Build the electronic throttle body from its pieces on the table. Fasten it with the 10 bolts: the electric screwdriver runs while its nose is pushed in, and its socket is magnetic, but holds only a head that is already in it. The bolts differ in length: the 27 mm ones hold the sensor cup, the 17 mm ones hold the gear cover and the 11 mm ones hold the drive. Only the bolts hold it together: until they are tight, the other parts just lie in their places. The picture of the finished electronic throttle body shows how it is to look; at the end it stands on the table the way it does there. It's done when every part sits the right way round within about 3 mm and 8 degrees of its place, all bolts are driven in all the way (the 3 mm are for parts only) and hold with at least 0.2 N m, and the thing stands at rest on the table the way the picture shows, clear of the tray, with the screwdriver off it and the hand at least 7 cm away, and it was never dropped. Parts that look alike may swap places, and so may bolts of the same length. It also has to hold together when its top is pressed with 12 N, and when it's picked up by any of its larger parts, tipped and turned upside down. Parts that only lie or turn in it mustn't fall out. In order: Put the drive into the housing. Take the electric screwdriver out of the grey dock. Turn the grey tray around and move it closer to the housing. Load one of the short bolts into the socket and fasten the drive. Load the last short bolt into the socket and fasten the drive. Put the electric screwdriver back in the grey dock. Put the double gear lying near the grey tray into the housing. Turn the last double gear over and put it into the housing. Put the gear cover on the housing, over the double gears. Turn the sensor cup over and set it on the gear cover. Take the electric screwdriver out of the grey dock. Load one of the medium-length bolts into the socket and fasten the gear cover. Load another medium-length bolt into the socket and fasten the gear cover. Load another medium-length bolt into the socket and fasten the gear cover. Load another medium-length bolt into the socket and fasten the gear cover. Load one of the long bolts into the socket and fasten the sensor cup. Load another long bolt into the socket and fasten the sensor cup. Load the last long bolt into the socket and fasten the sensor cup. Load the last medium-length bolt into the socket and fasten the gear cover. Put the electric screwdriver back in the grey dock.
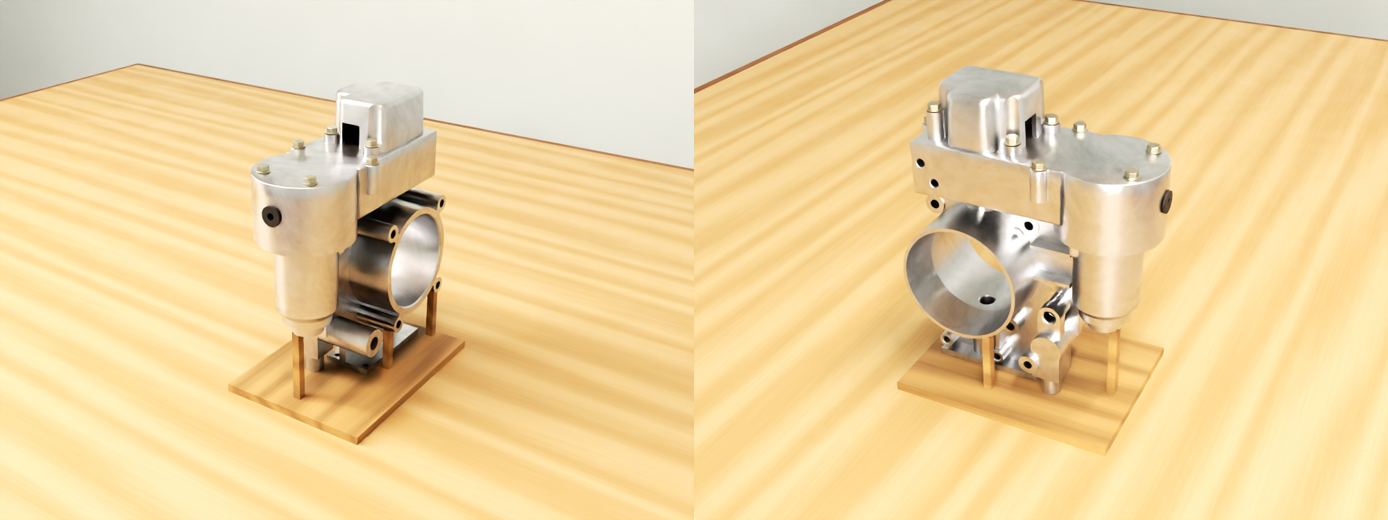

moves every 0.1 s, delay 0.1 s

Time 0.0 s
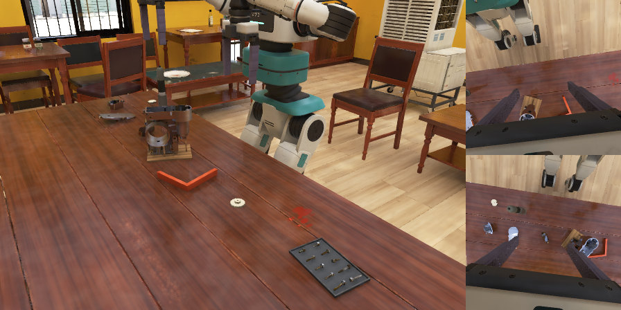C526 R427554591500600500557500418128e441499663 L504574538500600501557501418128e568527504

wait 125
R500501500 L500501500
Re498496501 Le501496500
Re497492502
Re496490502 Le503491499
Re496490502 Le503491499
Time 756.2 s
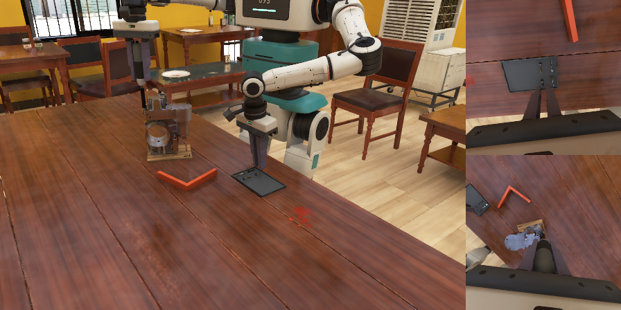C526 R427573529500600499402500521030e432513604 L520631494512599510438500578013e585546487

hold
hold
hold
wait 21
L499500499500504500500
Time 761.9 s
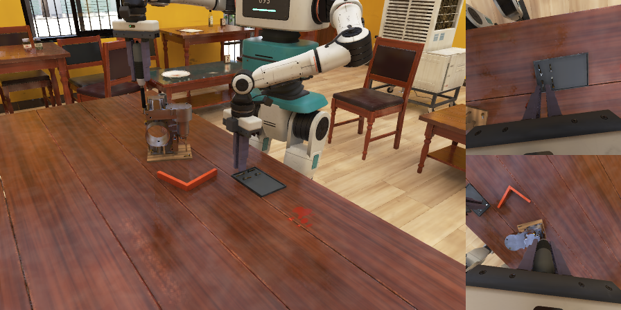C526 R427573528500600499402500522030e432513604 L504632491497600499557501418013e577541486

hold
L500501499
hold
hold
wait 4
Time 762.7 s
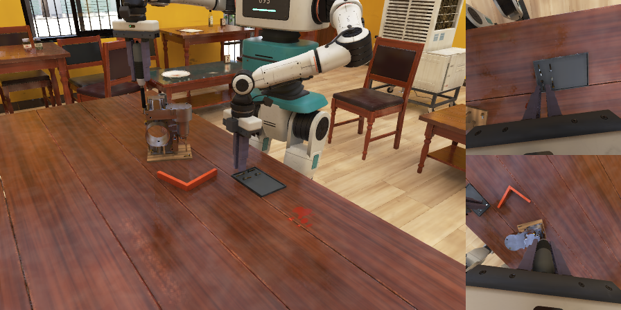C526 R427573528500600499402500522030e432513604 L504632491497600499557501418013e577541486

hold
hold
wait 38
L500499500500497500500
L501498500501493500500
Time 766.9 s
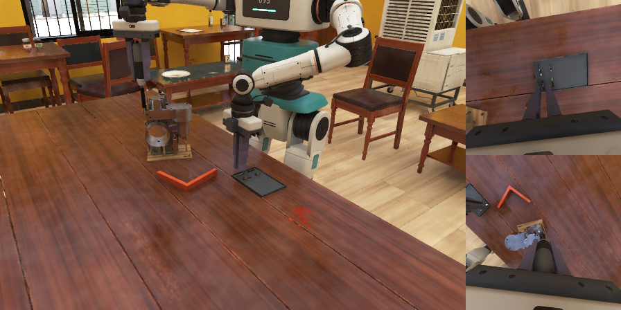C526 R427573528500600499402500522030e432513604 L504632491497600499557501418013e577541486

L502497500501487500500
L503496501501479499500
L504496502501472498500
L506497502502469498500
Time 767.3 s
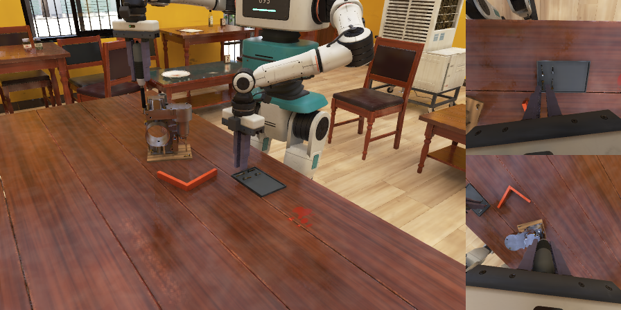C526 R427573528500600499402500522030e432513604 L505631491498600500573501432013e578541486

L506499501502467499500e504499499
L506500501501467499500
L506499501501467498500
L506499501501467498500
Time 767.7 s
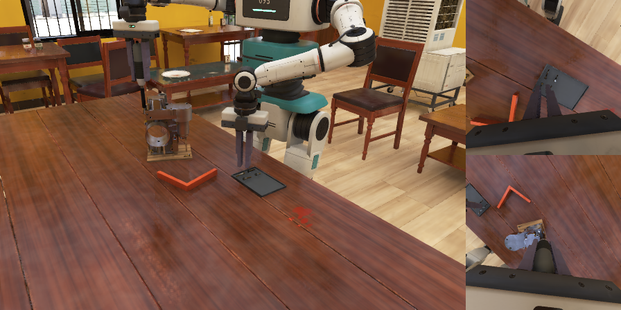C526 R427573528500600499402500522030e432513604 L508630492500600501597500475013e579541486

L506500501501467498500
L505501501500466497500
L504500501500466497500
L505500501500467498500
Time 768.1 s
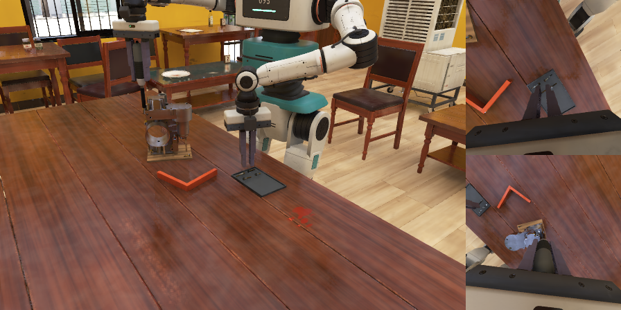C526 R427573528500600499402500522030e432513604 L511629492503600503597496526013e580542486

L506500501500467498500
L506501501500467497500
L506501501499467496500
L505501500499467497500
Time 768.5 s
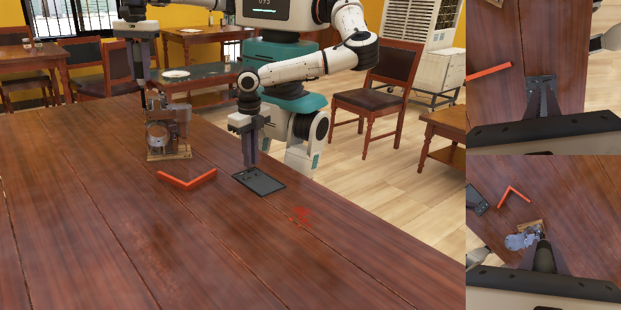C526 R427573528500600499402500522030e432513604 L513629493505600505571493570013e582543486

L505501500499467497500
L506501500499467496500
L506500501498467496500
L506500501498467496500
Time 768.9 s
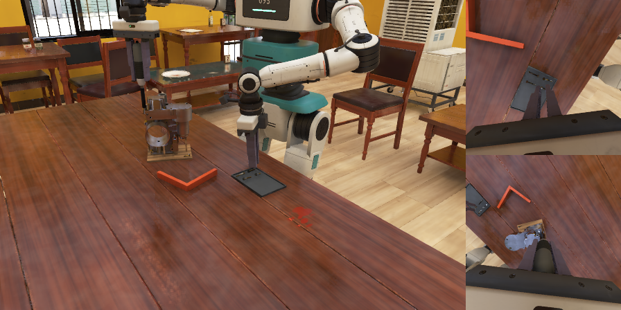C526 R427573528500600499402500522030e432513604 L516630493508599506528492596013e583544487

L505501501498467496500e502499500
L505502501498467496500
L505503500498469496500
L505504500498471496500
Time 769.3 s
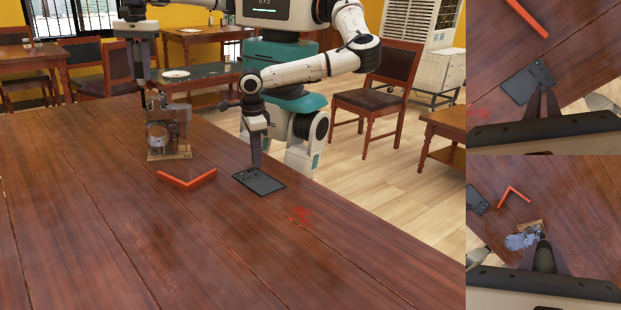C526 R427573528500600499402500522030e432513604 L518630494511599508477495597013e583545487

L504505500498477497500
L502504500498485498500
L501502500499492499500
hold
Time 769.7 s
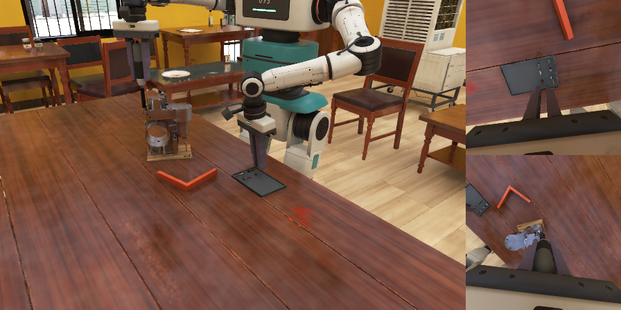C526 R427573528500600499402500522030e432513604 L520631494513599509444500583013e584546487

hold
L499501500
hold
hold
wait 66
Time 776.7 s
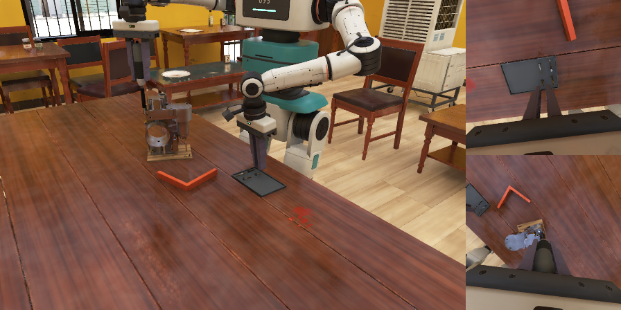C526 R427573528500600499402500522030e432513604 L520632494513599509443500582013e584546487

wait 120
L500504500500498500500
L500508501500497500500
L500511501500497499500
L501512500500497499500
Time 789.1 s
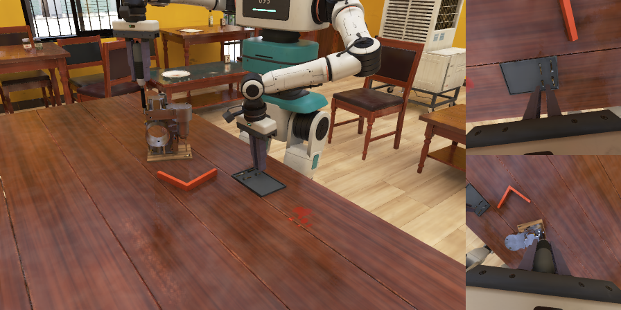C526 R427573528500600499402500522030e432513604 L520633494512599509441500580013e584547488

L501510499500498500500
L501506499
L500503500
hold
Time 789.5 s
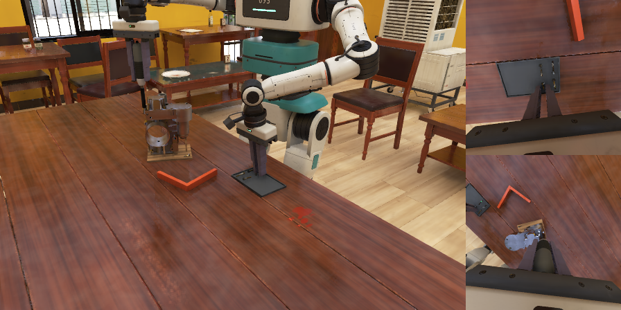C526 R427573528500600499402500522030e432513604 L520637494513599510438500579013e584549488

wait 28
L500501499500500500487
L500501500
L500501500
L500501500
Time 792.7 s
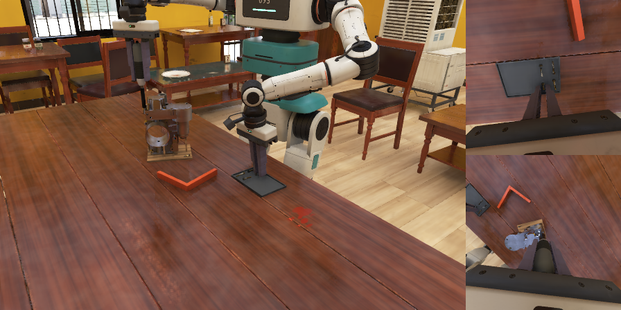C526 R427573528500600499402500522030e432513604 L520638494512599509438500579010e584549488

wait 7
L500500500
L500498500
R500502501 L498493501501501501500
R501498501 L495487503503503503500
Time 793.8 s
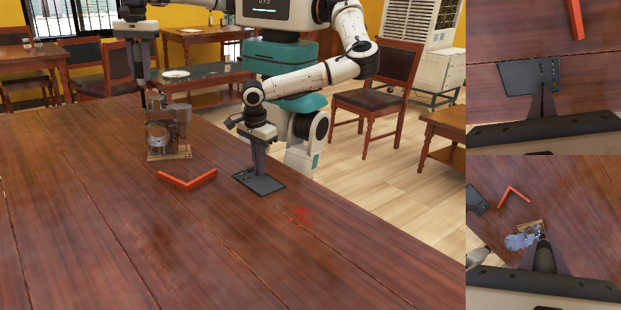C526 R427573528500600499402500522030e432513604 L521637494513599509438500579003e584549488

R501491501 L489482509506508507500
R502482501 L484478514508513512500
R507470501501499499500 L480476518510516517500
R514468500500497500500 L476475521511519521500
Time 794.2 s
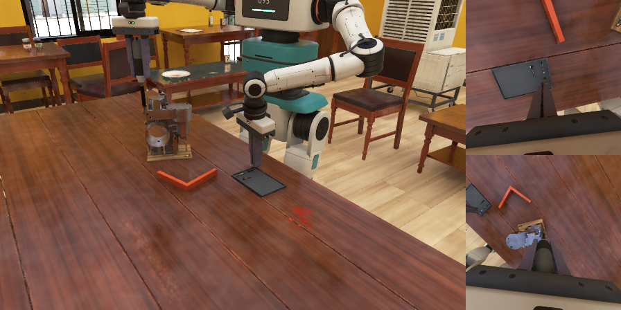C526 R427569529500600499402501522030e432511604 L516630498504599516449488585003e587547487

R524472500500494500500 L475476522511521523500
R533477502500492500500 L474476522510520524500
R542482503500490500500 L475475522508519525500
R548487504500489500500 L476475522506519526500
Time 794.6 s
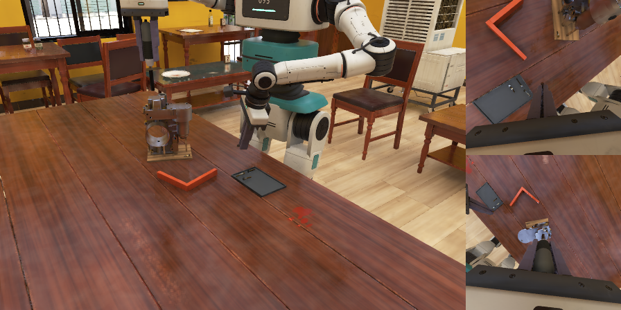C526 R437557529500600499401501513030e434505603 L505619507479591535485462591003e594547488

R549492504500489500500 L475476522504518527500
R547496505501488499500e506493494 L474477521503516528500
R547498505501488499500 L475476521502515529500
R546499505500489499500 L476475521501514530500
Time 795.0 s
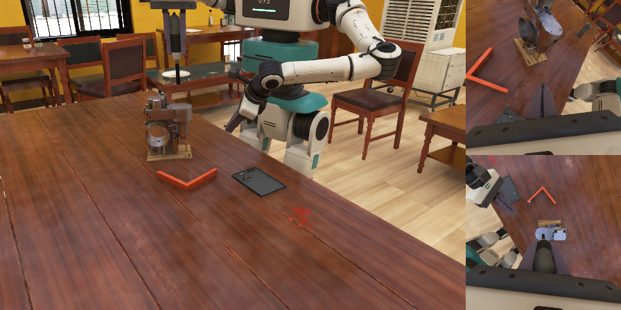C526 R459553530500600499400500495030e436502601 L494608517456575550527458587003e598550490

R540502504500490499500 L476474521499512530500
R530505502500492500500 L477474519498510530500
R519507500500495500500 L478475518498509529500
R509507500 L480477516498507526500
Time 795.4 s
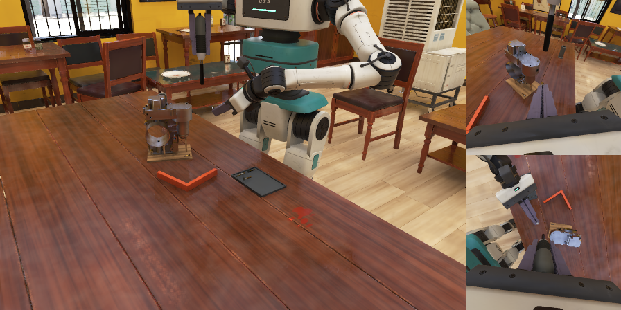C526 R476554532500600499402500480030e439501596 L484596526438550560558478579003e600558494

R503504500 L486483512498504519500
L492490507498502512500
R500499500 L497495504
hold
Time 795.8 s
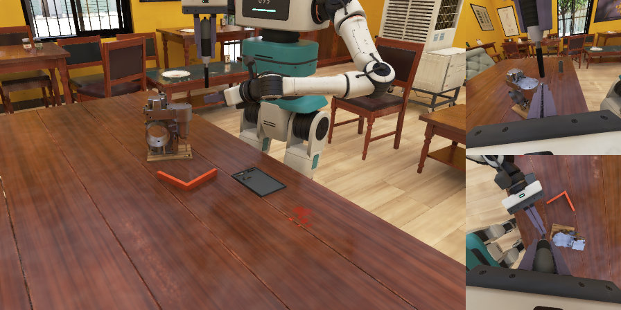C526 R478557532500600499402500479030e440502595 L478589531430532564567499574003e599565498

L500501500500500500500
L500501500
hold
hold
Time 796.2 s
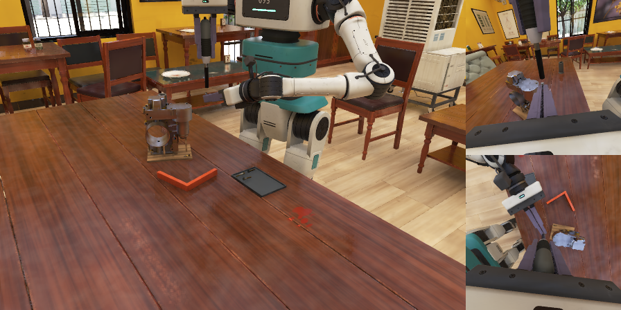C526 R478557532500600499402500479030e440502595 L477589532430531564567499574003e599565498

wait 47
R500500500500494500500
R499504500500474500500
R498508500500455500500
R498508500500447500500
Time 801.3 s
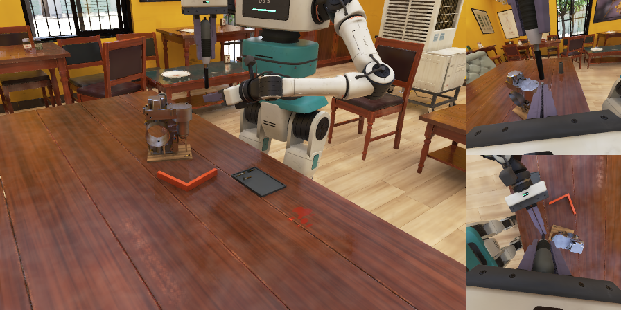C526 R478557532500600499408500462030e440503595 L478589532430531564567499574003e599565498

R499506500500451500500 L500499500
R500504500500471500500
R500503500500496500500
R499502500500525500500
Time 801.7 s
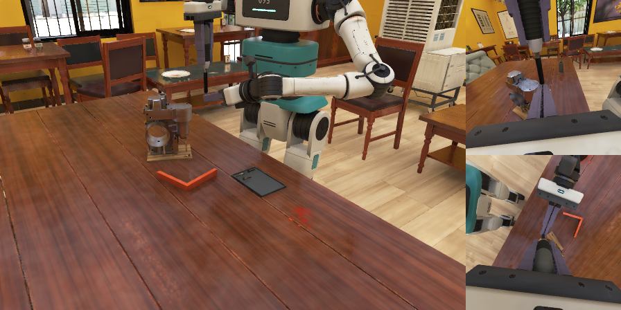C526 R477561532501600500450500414030e439507595 L477589532430531564567499574003e599565498

R499502500500546500500
R500501500500553500500
R500501500500554501500
R501501500500554501500 L501499500
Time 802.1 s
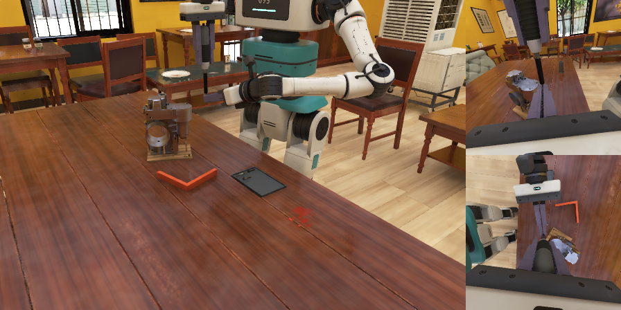C526 R477561532501600500411501455030e439506595 L477589532430532564567499574003e599565498

R500500500500555500500
R500499500499555500500
R501499500499549501500
R501499500500528500500
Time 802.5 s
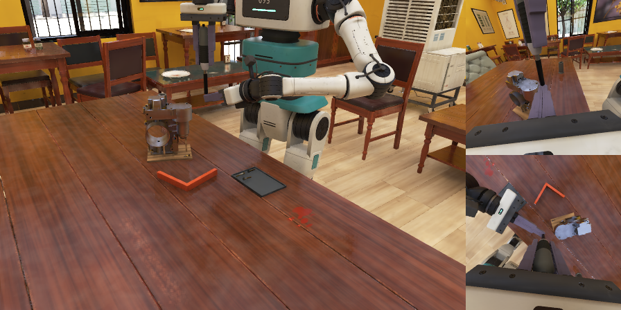C526 R477562531500600499407501536030e439504596 L478588532430531564567499574000e599565498

R500499500500509500500 L500500501
hold
hold
hold
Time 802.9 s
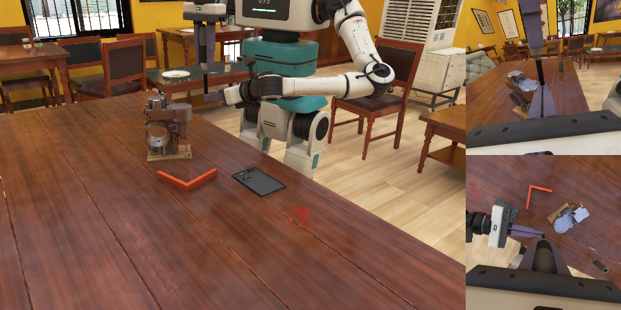C526 R478562531499600499419500558030e439503596 L478589532430531564567499574003e599565498

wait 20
L500501500500500500514
hold
R501499500
L500500501
hold
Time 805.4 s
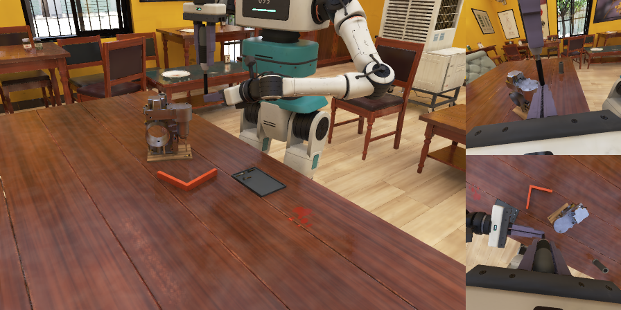C526 R478562531499600499419500558030e439503596 L478589532430531564567499574006e599565498

hold
hold
R499497500 L502499498
R499494500 L506498496
R496494499500497500500 L511500490500500497500
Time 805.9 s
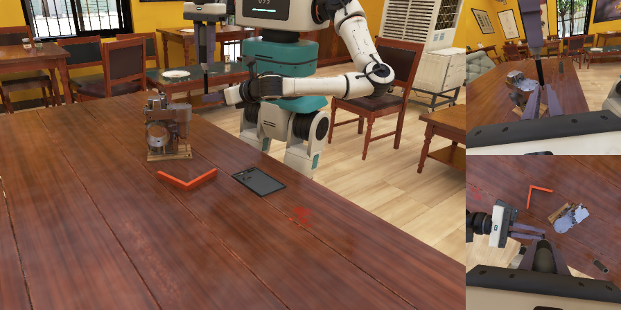C526 R478561531499600499419500558030e439503596 L478589531430531564567499574017e600565498

R491496499500493500500 L515504484501498491500
R484500499500488500500 L516512480501495484500
R478506498500483500500 L517520479501493477503
R476511497500482500500 L517526477501490473500
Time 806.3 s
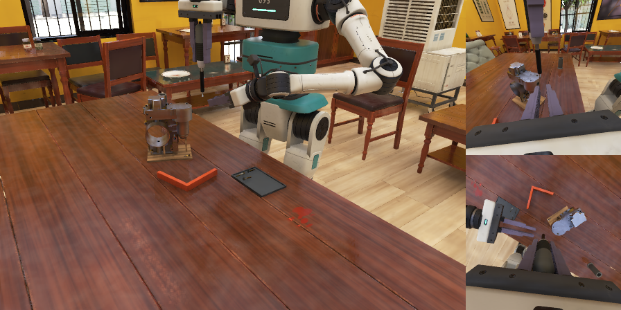C526 R474560531500600499413500549030e438503597 L484591525432540561563490577017e603560496

R476514496500483500500 L517529476501487471500
R481512497500486500500 L518530477500486470495
R488508498500491500500 L518530477499485471500
R494503499500496501500 L518529476497483472500
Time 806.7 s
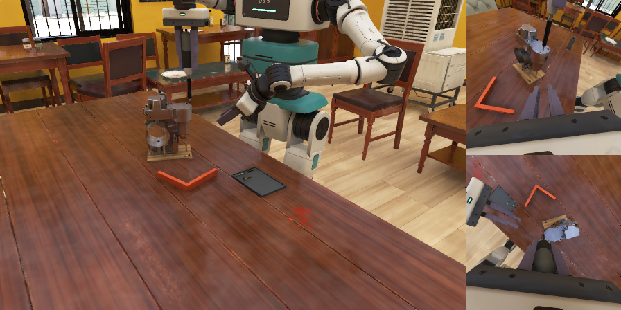C526 R464566530501600499403501526030e435507600 L491603515445567551539467586020e602552491

L518528475496481473504
L518527475495480474500
L519527475493479475500
L519526475491478476500e482493495
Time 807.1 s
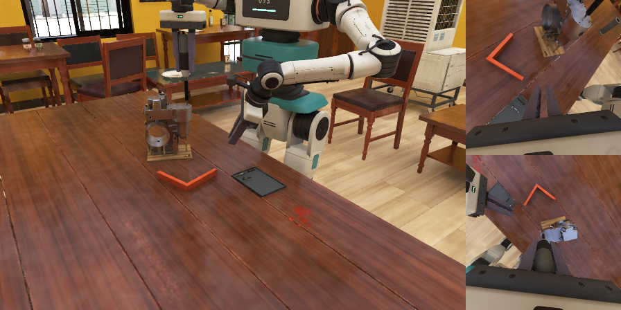C526 R462567530500600499402500522030e435508600 L499616504466588534499463593014e596548488

Re500497501 L519524475490478478500
L517522475490478480503
L516521478490480483500
R500500500500499499500 L512517483491485487500
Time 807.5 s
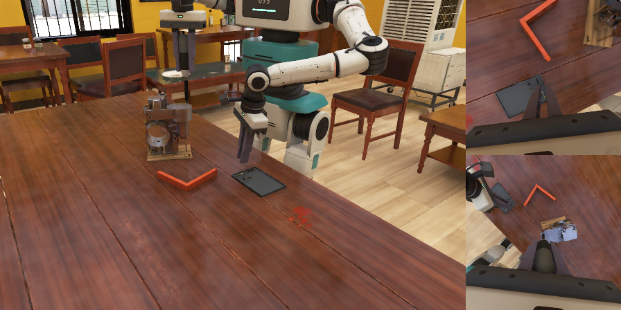C526 R462567530500600499402500522030e435507600 L507627493490599513458484589014e587546487

L508511489494490492500
L505506495497495496496
L502502498
L500500500499500500500
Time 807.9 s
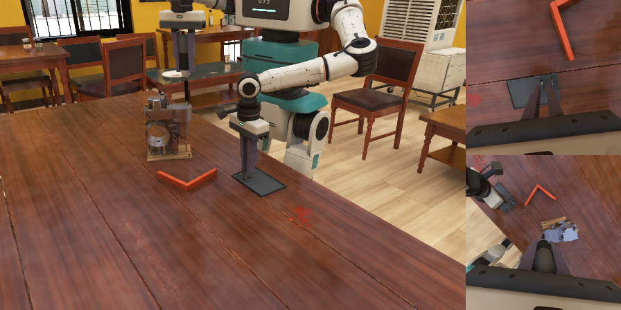C526 R462567530501600499402501521030e435507600 L511632487503600503443499582017e582547488

hold
hold
hold
hold
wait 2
